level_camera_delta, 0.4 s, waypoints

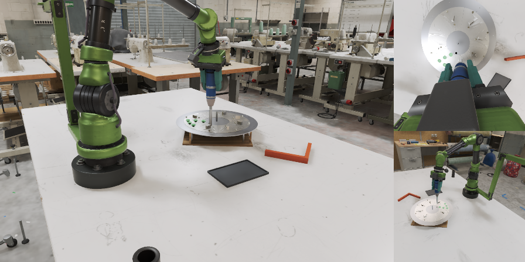R 55 203 982, 11 96 25, 91 0 -42, 37. Camera 401, 0 35 94, 100 -1 0

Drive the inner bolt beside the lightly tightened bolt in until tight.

R501498501500500500463
